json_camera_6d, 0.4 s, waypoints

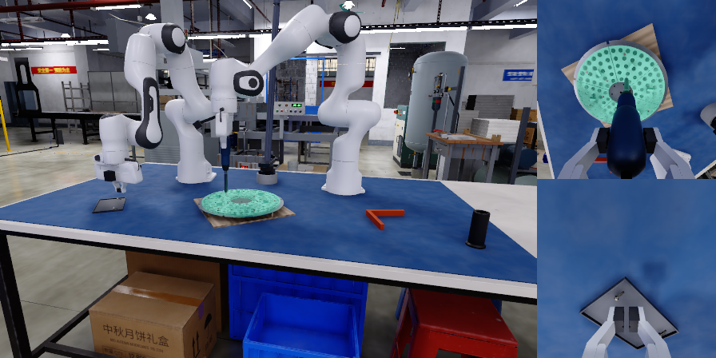R -572 39 1184, 0 96 27, 93 10 -34, 5. L -156 -125 1088, -2 97 24, -3 -24 97, 36. Camera 380, 1 -97 -24
{"right": {"position": [-0.572, 0.039, 1.184], "rotation": [0.355, -0.248, 0.901, 0.935, 0.097, -0.342], "gripper": 0.005}, "left": {"position": [-0.156, -0.125, 1.088], "rotation": [-1.000, -0.010, -0.029, -0.026, -0.240, 0.970], "gripper": 0.036}}

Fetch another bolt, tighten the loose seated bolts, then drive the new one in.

{"right": {"position": [-0.574, 0.042, 1.187], "rotation": [0.145, -0.240, 0.960, 0.989, 0.048, -0.138], "gripper": 0.008}, "left": {"position": [-0.156, -0.126, 1.088], "rotation": [-1.000, -0.009, -0.030, -0.027, -0.239, 0.971], "gripper": 0.027}}
